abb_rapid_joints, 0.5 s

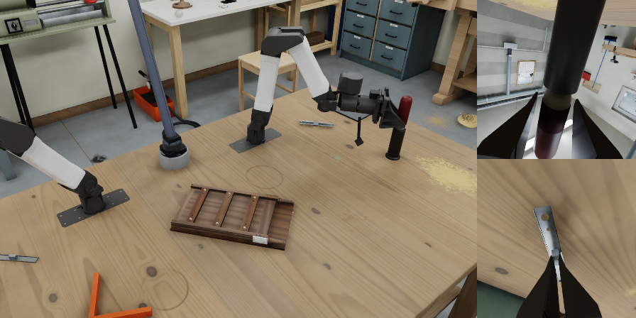R joints -66 30 83 56 81 -36, 233 -678 44, 22 -11 -97, 49 87 1, 7. L joints -40 7 142 -58 90 0, 422 603 134, 77 64 -3, -64 77 0, 48. Camera 1027 -464 782, -67 47 -58, 59 81 -2
T_ROB_R: MoveAbsJ [-65.6,30.3,82.6,55.7,81.2,-35.6], vmax, fine, tool0;
T_ROB_R: g_MoveTo 6.5;
T_ROB_L: MoveAbsJ [-40.1,7.3,142.1,-57.5,89.7,0.0], vmax, fine, tool0;
T_ROB_L: g_MoveTo 48.4;

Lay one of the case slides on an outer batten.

T_ROB_R: MoveAbsJ [-52.4,27.1,81.0,61.6,80.4,-42.4], vmax, fine, tool0;
T_ROB_R: g_MoveTo 2.5;
T_ROB_L: MoveAbsJ [-40.1,0.7,148.3,-56.4,89.7,0.1], vmax, fine, tool0;
T_ROB_L: g_MoveTo 62.2;
